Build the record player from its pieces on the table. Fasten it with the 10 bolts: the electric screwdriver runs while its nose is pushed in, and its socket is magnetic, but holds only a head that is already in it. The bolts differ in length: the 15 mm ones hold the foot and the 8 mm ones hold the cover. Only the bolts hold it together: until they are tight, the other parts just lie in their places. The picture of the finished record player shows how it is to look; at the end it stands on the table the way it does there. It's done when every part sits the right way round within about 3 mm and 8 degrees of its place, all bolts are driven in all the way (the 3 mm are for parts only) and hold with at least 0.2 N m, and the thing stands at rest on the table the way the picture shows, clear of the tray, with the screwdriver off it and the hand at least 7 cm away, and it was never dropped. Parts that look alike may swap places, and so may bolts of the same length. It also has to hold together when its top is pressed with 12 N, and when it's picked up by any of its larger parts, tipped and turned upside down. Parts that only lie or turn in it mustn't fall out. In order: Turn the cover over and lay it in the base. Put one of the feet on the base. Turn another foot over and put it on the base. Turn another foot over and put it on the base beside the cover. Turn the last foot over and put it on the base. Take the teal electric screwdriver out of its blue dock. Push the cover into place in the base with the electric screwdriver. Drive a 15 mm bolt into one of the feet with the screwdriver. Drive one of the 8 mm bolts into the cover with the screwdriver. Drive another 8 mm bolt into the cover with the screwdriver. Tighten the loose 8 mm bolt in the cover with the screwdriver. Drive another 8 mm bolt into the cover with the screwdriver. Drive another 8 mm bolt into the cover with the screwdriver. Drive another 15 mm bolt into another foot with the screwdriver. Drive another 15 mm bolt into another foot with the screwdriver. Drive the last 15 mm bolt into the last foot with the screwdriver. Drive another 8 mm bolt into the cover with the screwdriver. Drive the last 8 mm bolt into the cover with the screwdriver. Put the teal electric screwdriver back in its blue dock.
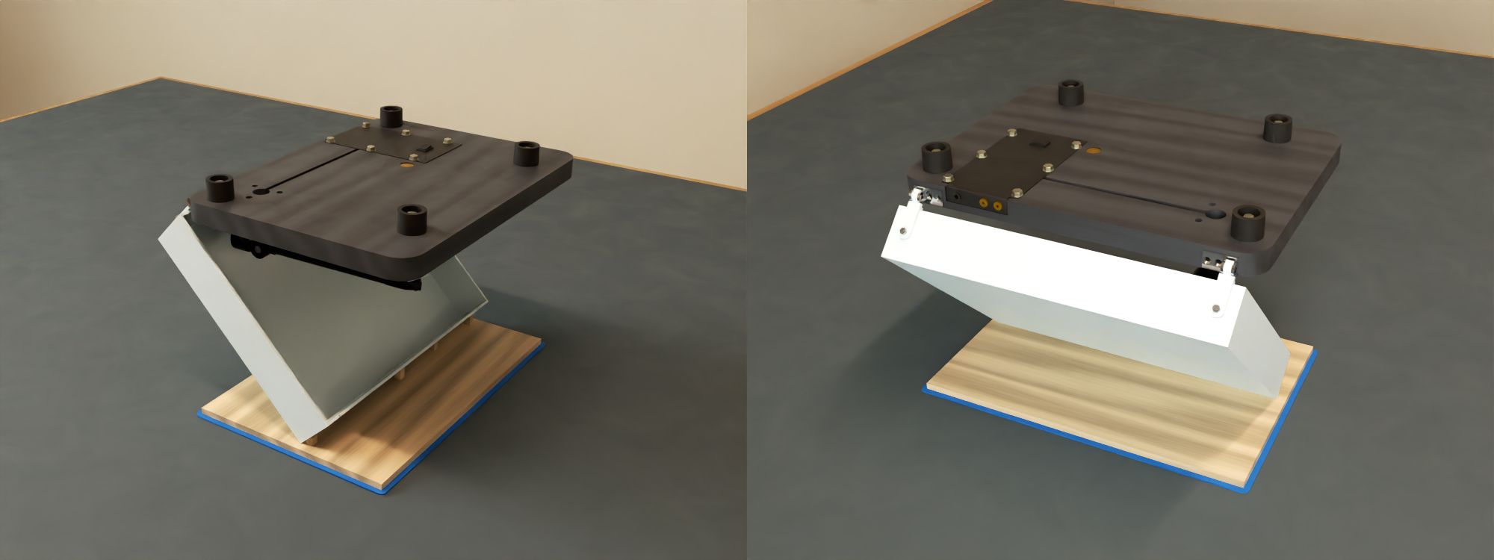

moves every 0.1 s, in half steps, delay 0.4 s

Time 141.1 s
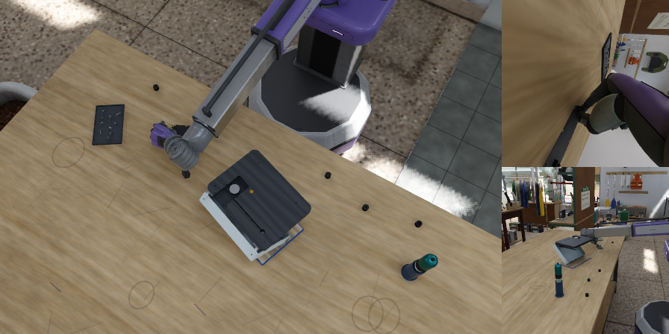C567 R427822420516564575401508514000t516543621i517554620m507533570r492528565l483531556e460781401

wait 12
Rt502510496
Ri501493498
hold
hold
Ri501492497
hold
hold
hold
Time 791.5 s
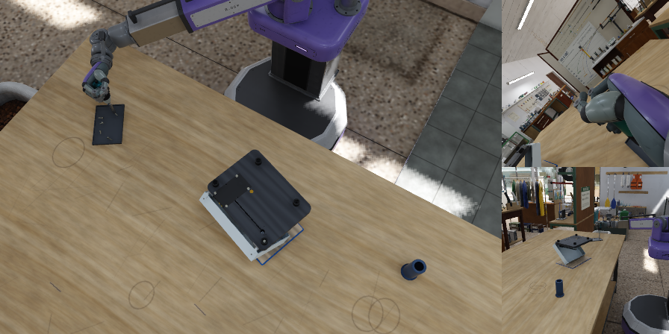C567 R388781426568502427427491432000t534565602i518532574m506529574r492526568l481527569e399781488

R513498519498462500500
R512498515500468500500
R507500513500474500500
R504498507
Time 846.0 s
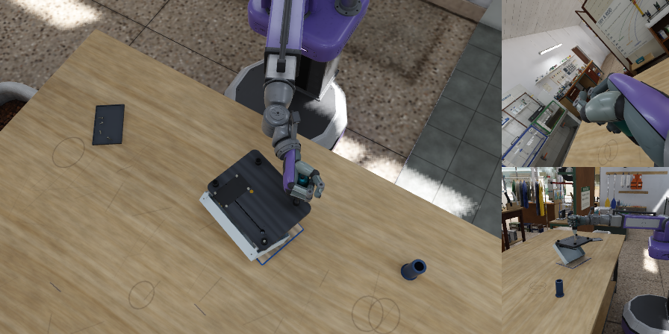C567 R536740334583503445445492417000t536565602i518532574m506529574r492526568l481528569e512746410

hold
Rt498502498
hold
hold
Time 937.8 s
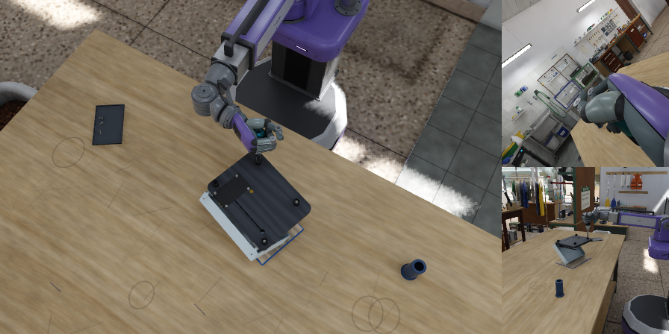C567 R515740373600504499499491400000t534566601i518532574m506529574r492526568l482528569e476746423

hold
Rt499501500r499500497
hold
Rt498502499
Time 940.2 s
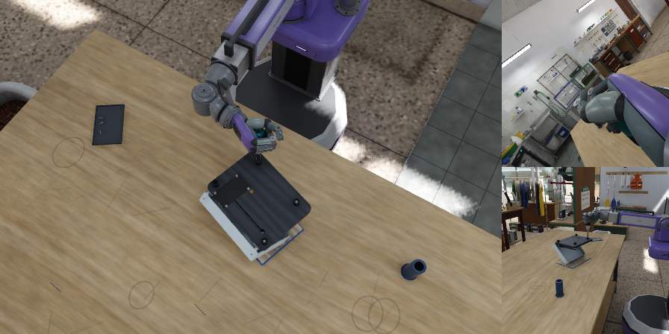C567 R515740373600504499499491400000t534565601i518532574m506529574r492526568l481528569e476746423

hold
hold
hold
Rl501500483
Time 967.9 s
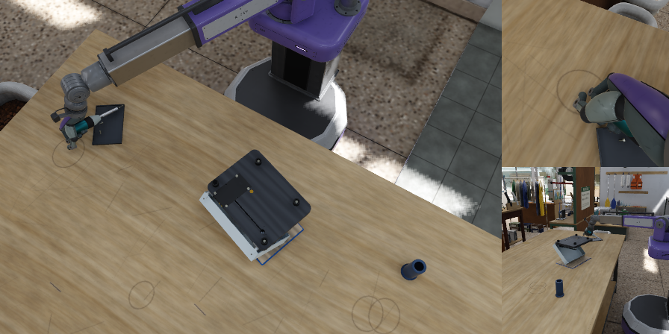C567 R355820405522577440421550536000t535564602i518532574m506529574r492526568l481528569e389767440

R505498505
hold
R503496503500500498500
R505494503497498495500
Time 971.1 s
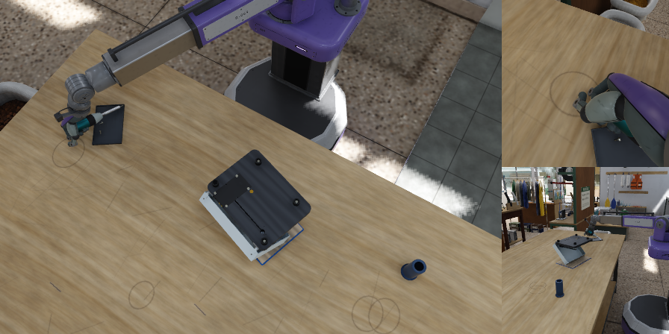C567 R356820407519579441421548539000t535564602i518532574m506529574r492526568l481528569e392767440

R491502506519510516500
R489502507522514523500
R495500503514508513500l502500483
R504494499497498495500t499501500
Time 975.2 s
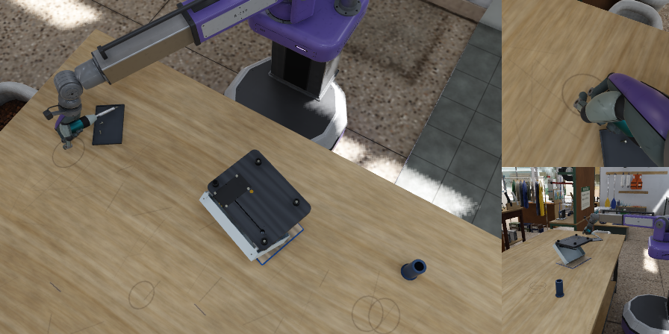C567 R353816403526573437423555532000t535565603i518532574m506529574r492526568l481528569e386764440

hold
hold
hold
hold
hold
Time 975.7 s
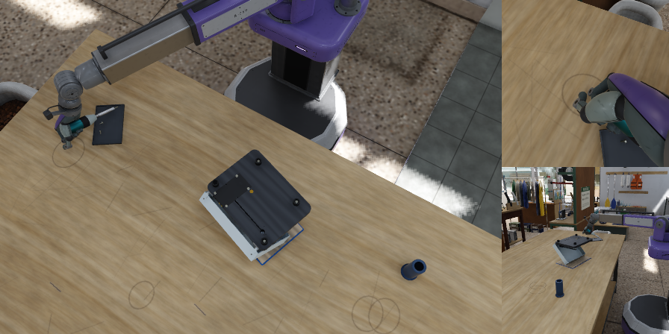C567 R353816403526573437423555532000t535564602i518532574m506529574r492526568l481528569e386764440

hold
hold
hold
hold
hold
hold
hold
hold
hold
Rr499500497
hold
hold
hold
hold
Rr500500497
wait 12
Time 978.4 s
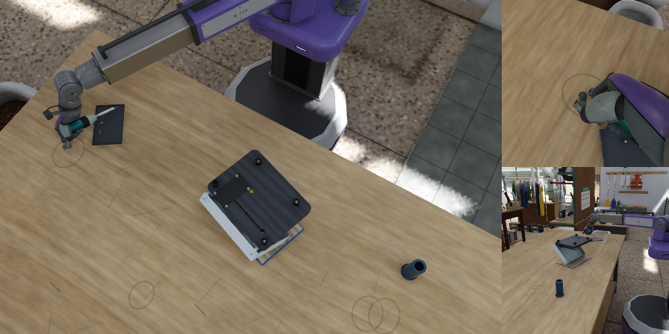C567 R353816403526573437423555532000t535564602i518532574m506529574r492526568l481528569e386764440

hold
Rr500500497
hold
hold
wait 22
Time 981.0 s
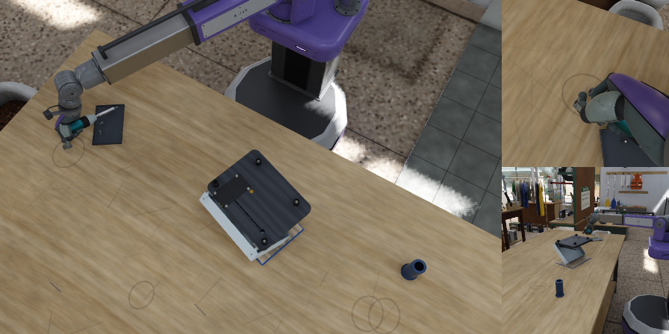C567 R353816403526573437423555532000t535564602i518532574m506529574r492526568l481528569e386764440

R502492501
R504488501500500500500
R512480497498498500500
R521472493497496503500
R536462487493494504500
R547454482489492505500
R564448475484488508500
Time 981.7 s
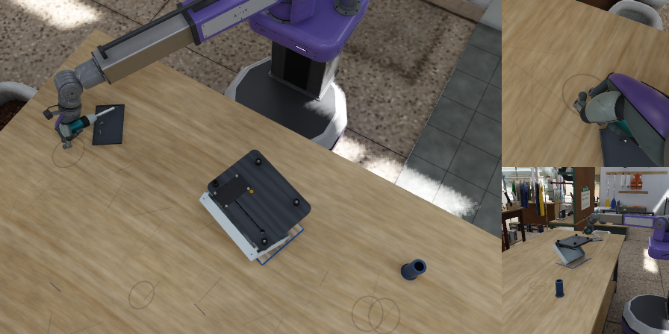C567 R354816403526573437423555532000t535564602i518532574m506529574r492526568l481528569e386763440

R575444470482486509500
R586440464480486509500
R587438461478486510500l501499483
R586438457478486510500
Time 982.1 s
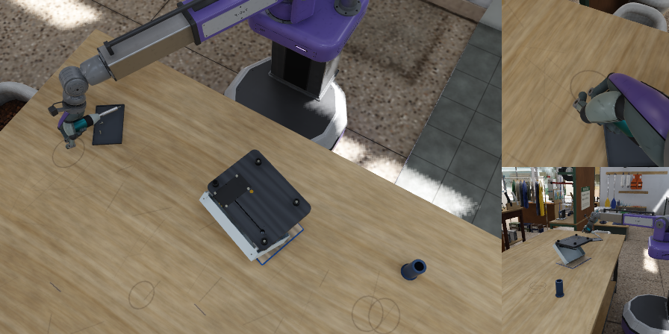C567 R360809400526570434421555526000t535564602i518532574m506529574r492526568l481528569e392759441

R584440458478484510500
R584440458478484510500
R587442461478484510500
R587442461478484510500l502500483
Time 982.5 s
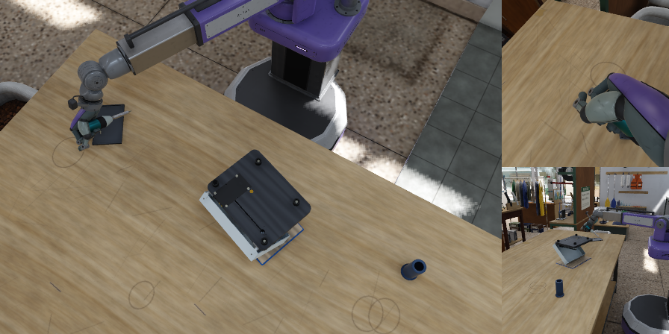C567 R376798392528562427415551511000t535564602i518532574m506529574r492526568l481527569e408754442

R584442464479484507500
R584438464479484507500
R580438467480484509500
R582436466478484510500
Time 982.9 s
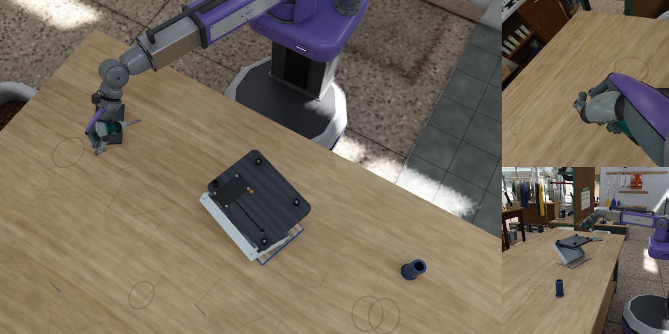C567 R393786383532553421411545494000t535564602i518532574m506529574r492526568l481527569e423750442

R582436466478484510500
R582436466480484509500
R584436464480484509500
R584438466478484510500
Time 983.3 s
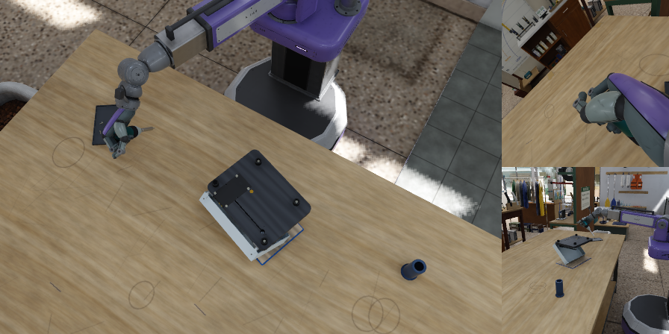C567 R410774375537543418409537479000t535564602i518532574m506529574r492526568l481527569e436747441

R583438468477484508500
R583438468477484508500
R584438466477484508500
R585442462477486508500
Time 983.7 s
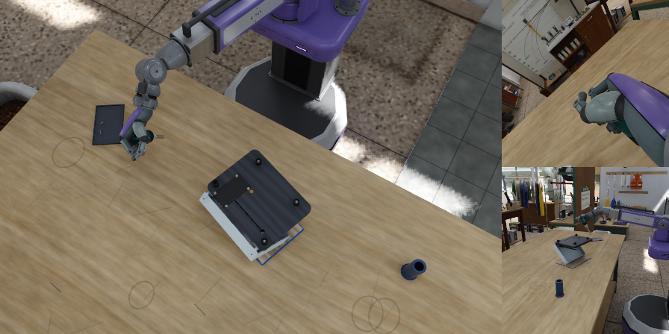C567 R427762367543534416410526464000t535564602i518532574m506529574r492526568l481527569e448743439

R583444460477486508500
R585446462479488505500
R584448466479488505500
R581454469480490503500
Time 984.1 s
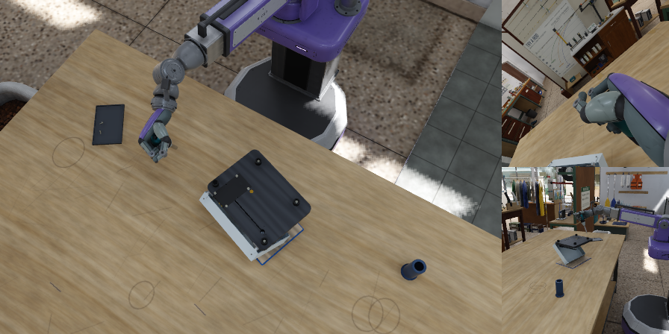C567 R444749360550524417413514452000t535564602i518532574m506529574r492526568l481527569e458740436

R573460471482490503500
R564468475484492502500
R551478481488494501500
R536490489492496500500
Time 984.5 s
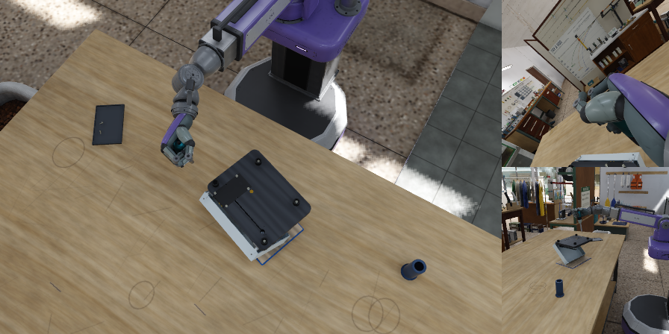C567 R461738352556513418418502443000t535564602i518532574m506529574r492526568l481527569e469738430

R525498494496496499500
R512500499498498500500
R502500501
R499500502
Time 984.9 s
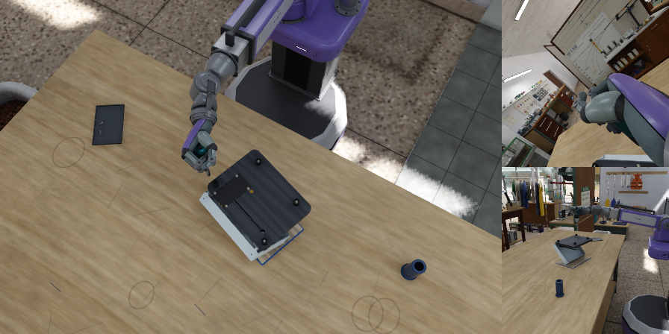C567 R475732346560505420421494439000t535564602i518532574m506529574r492526568l481527569e477738425

hold
hold
hold
hold
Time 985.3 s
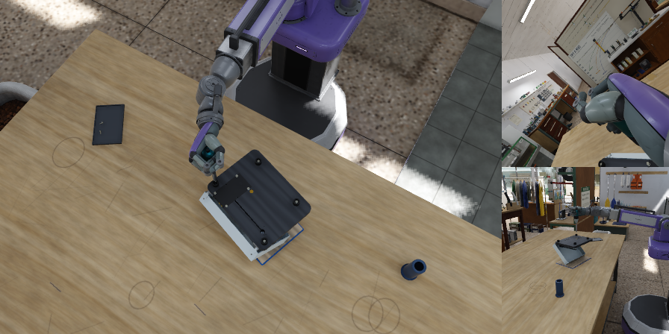C567 R478732345562503421422493438000t535564602i518532574m506529574r492526568l481527569e479739424

hold
R499498502500500500500
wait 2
R499496504
hold
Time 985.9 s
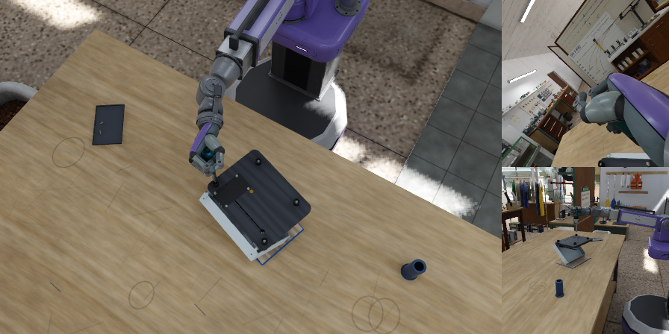C567 R478732345562503421422493438000t535564602i518532574m506529574r492526568l481527569e479740424

hold
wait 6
R499498502
R496500501
hold
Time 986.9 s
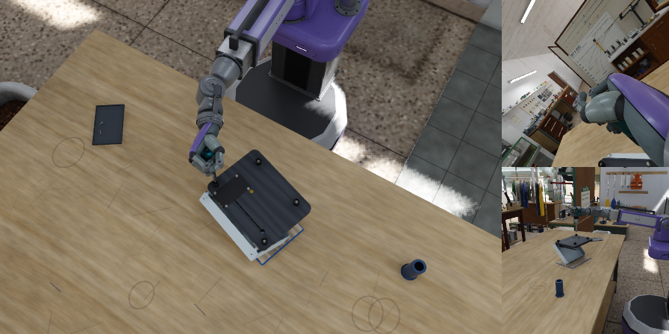C567 R478732345562503421422493438000t535564602i518532574m506529574r492526568l481527569e479740424

hold
hold
R499502502
R499504502
R499504502
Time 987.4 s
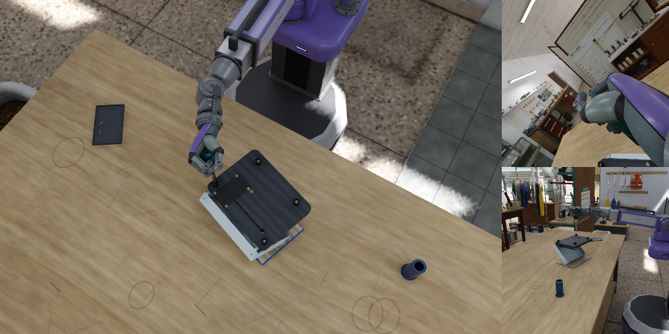C567 R477733344562503421422493438000t535564602i518532574m506529574r492526568l481527569e479740424

R499504504
R499504504
R500504502
R500504502
hold
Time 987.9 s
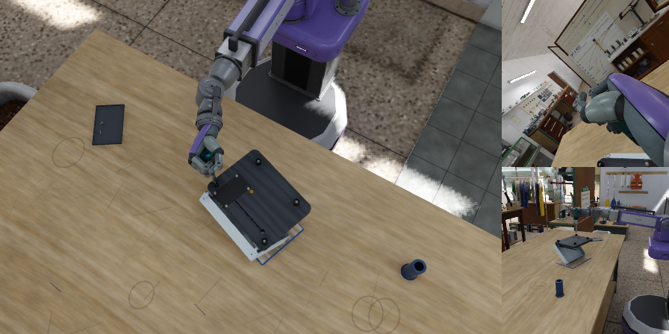C567 R477734344562503421422493438000t535564602i518532574m506529574r492526568l481527569e479741424

hold
R499498502
hold
hold
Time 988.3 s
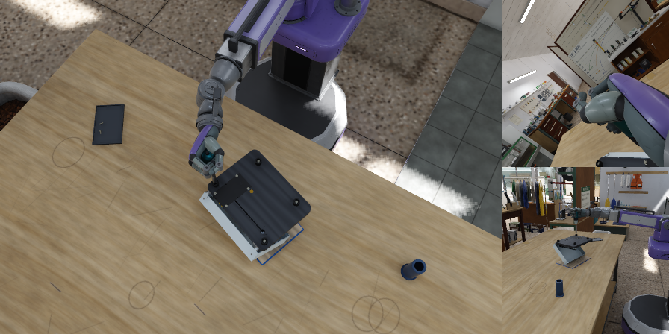C567 R477735344562503421422493438000t535564602i518532574m506529574r492526568l481527569e479742424

hold
hold
hold
hold
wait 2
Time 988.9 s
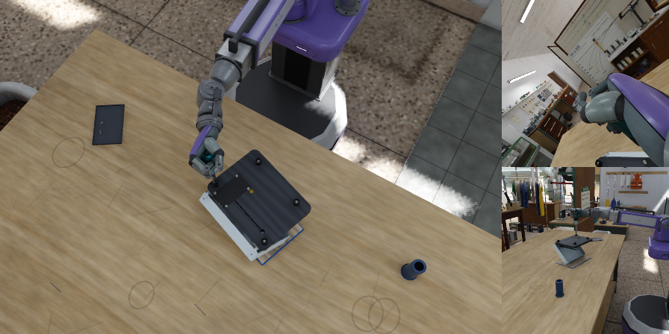C567 R477735344562503421422493438000t535564602i518532574m506529574r492526568l481527569e479742424

hold
Rr499500498
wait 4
R498496500r500500497
R498496499
R497496497
Rr500500497
R498498500
hold
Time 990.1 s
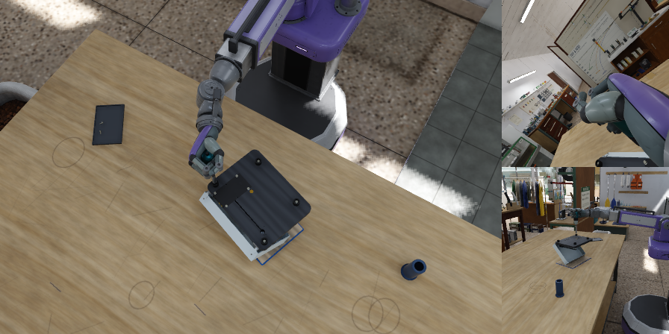C567 R477735344562503421422493438000t535564602i518532574m506529574r491526568l481527569e479742424

R500500502
R500502502
R500502502
R500502502r501500497
R500502502
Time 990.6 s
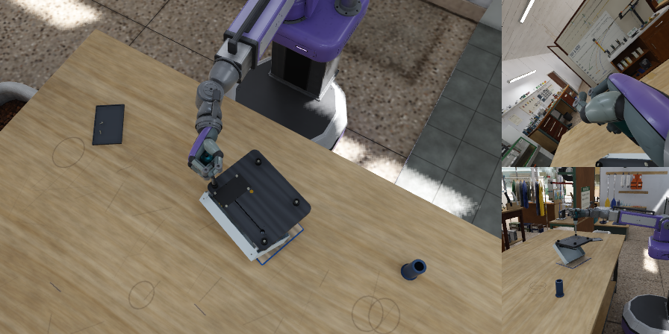C567 R477735343562503421422493438000t535564602i518532574m506529574r491526568l481527569e478742423

R500502502
R499504502
Rr500500497
R499502504
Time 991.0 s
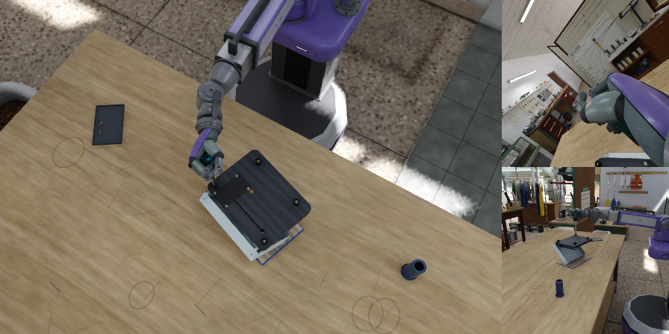C567 R477736343562503421422493438000t535564602i518532574m506529574r492526568l481527569e479743423

R500496502r499500497
Rt499501500
hold
R499498502
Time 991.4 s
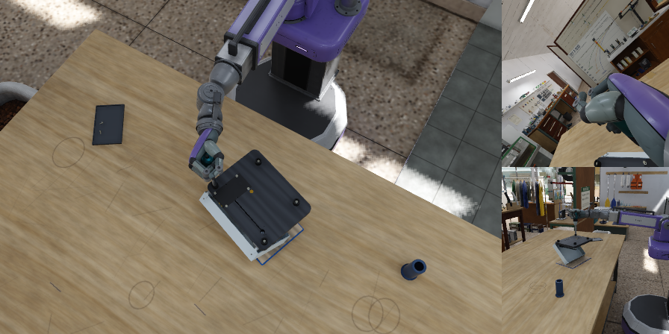C567 R477737343562503421422493438000t535564602i518532574m506529574r492526568l481528569e479743423

hold
hold
hold
hold
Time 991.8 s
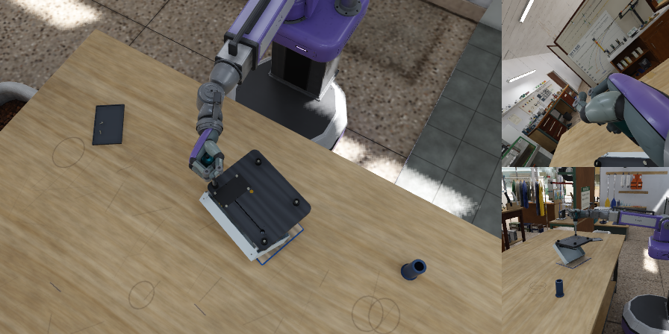C567 R477737343562503421422493438000t535564602i518532574m506529574r492526568l481527569e479743423

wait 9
R499494504
hold
hold
R499496502
Rr500501498
hold
R499498502
R499500502r500500497
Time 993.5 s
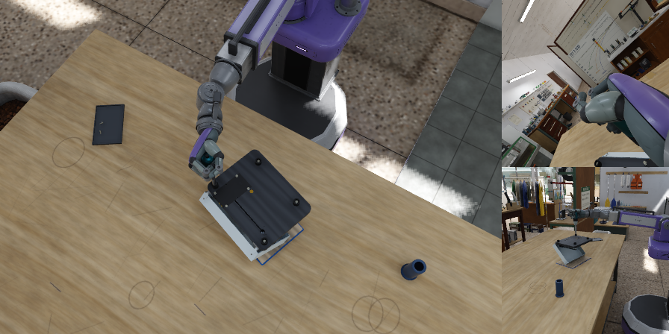C567 R477737343562503421422493438000t535564602i518532574m506529574r492526568l481527569e479743423

R499502502
R501502504
R501502504
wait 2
R498500500
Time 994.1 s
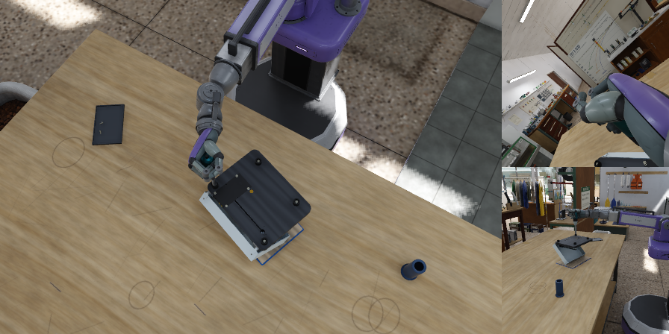C567 R477737343562503421422493438000t535564602i518532574m506529574r492526568l481527569e478743423

Rr499500497
Rt498502499
hold
hold
hold
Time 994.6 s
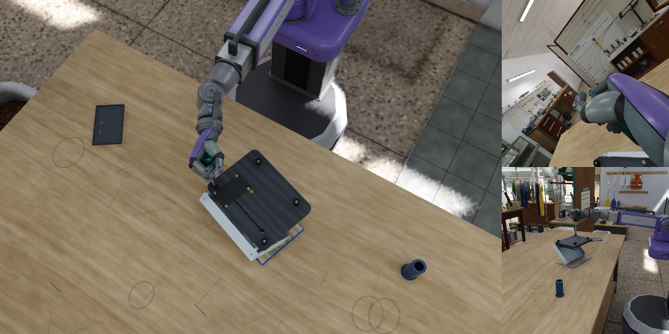C567 R477737343562504421422493438000t535564602i518532574m506529574r492526568l481528569e479743423

Rt498502499
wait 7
Rt498502498
hold
Rt498502499
Rr500499498
hold
Rt498502499
hold
Rt498502499
hold
Rr500500497
hold
hold
Rr499500497
Rt498502500
hold
Rr499501498
hold
hold
Rt498503498
hold
hold
hold
Rr500500497
hold
hold
hold
Rt498503498
hold
hold
hold
hold
hold
R499502502t499502498r499499498
R499504504
hold
R499504502t498502499
hold
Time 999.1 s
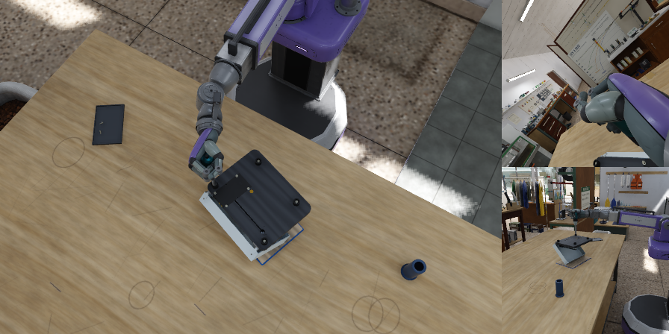C567 R477737343562504421422493438000t534566602i518532574m506529574r492526568l481528569e478743423

Rt498501500
R499504502
Rr500500498
R499504502
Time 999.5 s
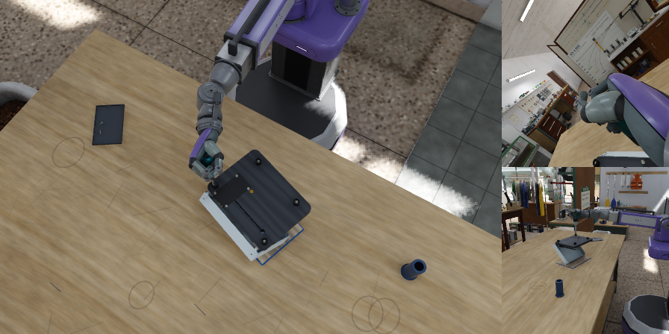C567 R477738343562504421422493438000t534566601i518532574m506529574r491526568l481528569e478744423

R499504502
R499506502t499501500
hold
hold
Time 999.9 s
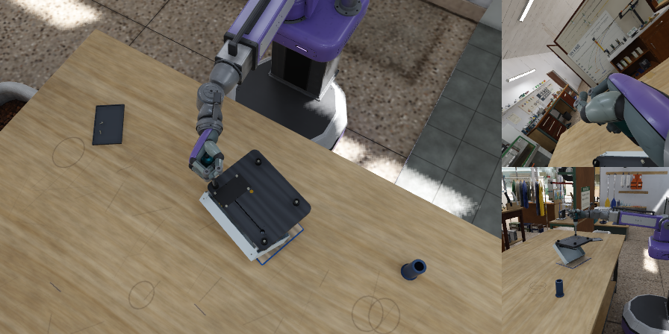C567 R477738343562504421422493438000t534565601i518532574m506529574r492526568l481528569e478744423

hold
hold
R498506500t498502500
Rr499501498
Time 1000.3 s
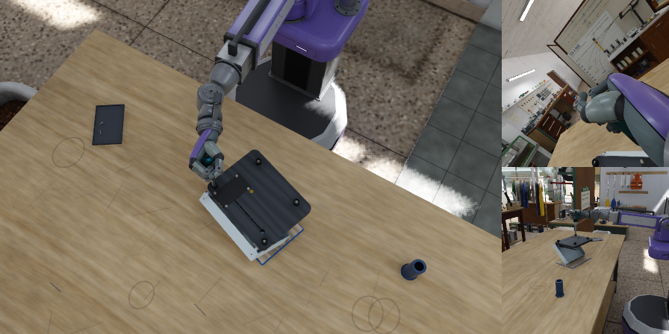C567 R477738343562504421422492438000t535565602i518532574m506529574r492526568l482528569e478744423

Rt498502499
R500504502r499500499
Rt498503498
hold
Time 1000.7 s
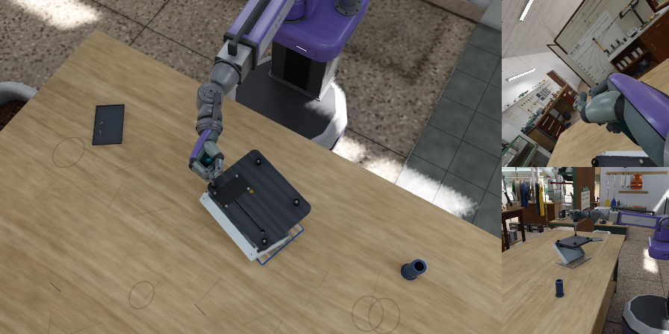C567 R477738343562505421422492438000t535565602i518532574m506529574r492526568l482528569e478744423

R498506500r499500500
hold
Rt499502498r499500500
Rr500500499
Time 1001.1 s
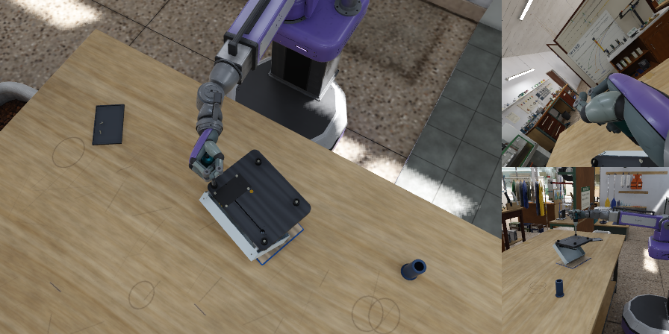C567 R477739344562505421422492438000t534565602i518532574m506529574r492526568l482528569e478744423

R500504500r500500499
Rt499502499
Rr499500500
hold
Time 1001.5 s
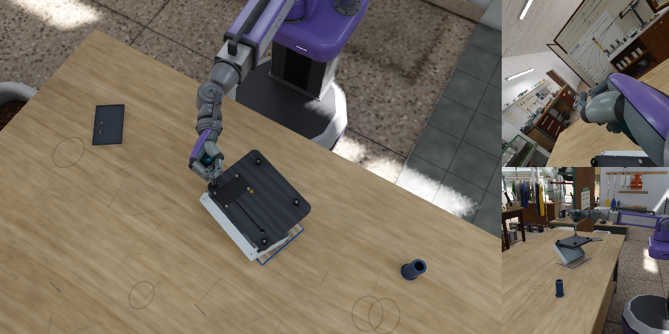C567 R477739344562505421422492438000t535565601i518532574m506529574r492526569l482528569e478744423

R499506502
Rt499502500
hold
hold
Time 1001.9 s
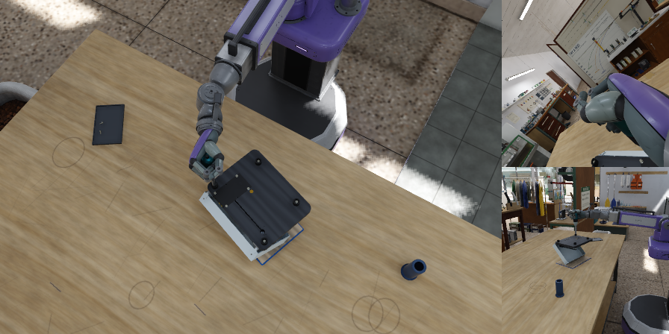C567 R477739343562505421422492438000t535566601i518532574m506529574r492526569l482528569e478744423

hold
hold
R500504500t499502498
hold
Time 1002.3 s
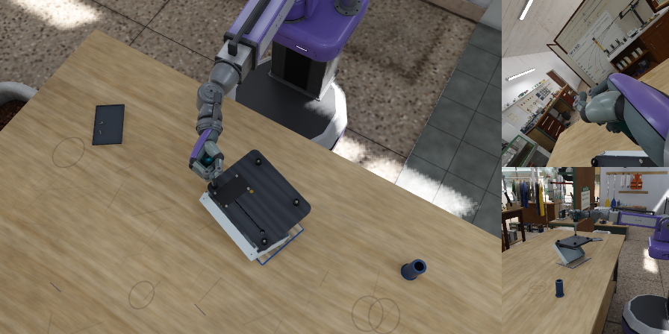C567 R477739344562505421422492438000t535565602i518532574m506529574r492526569l482528569e478744423

R498504500
hold
hold
R499506502
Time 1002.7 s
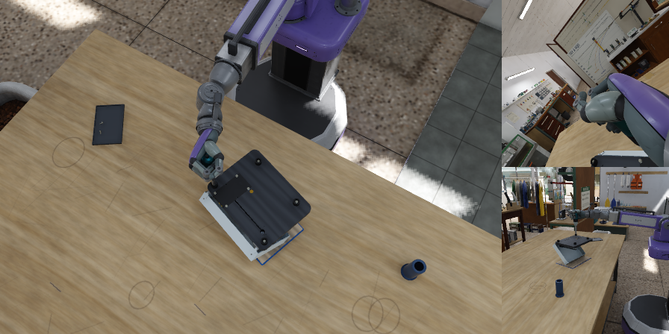C567 R477739344562505421422492438000t535565602i518532574m506529574r492526569l482528569e478744423

hold
hold
hold
hold
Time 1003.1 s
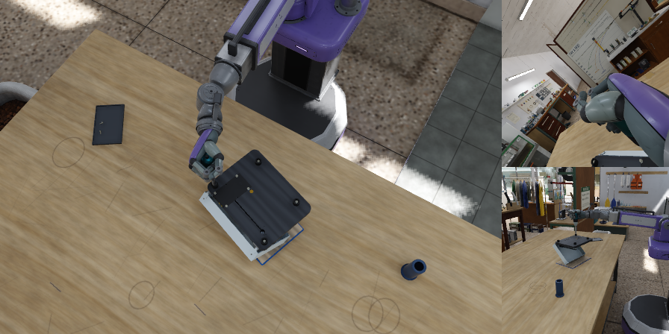C567 R477739343562505421422493438000t535565601i518532574m506529574r492526569l482528569e478744423

hold
hold
hold
hold
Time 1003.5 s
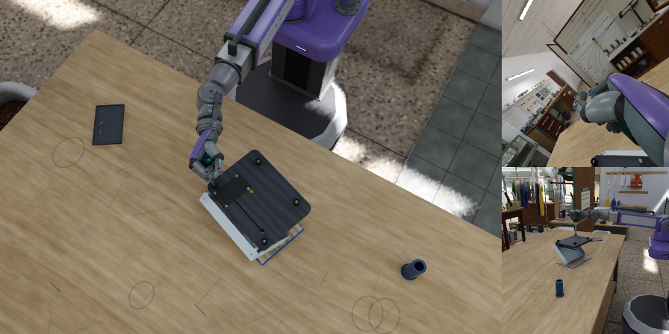C567 R477739344562505421422493438000t535565601i518532574m506529574r492526569l482528569e478744423

R500504500
hold
hold
R499504502
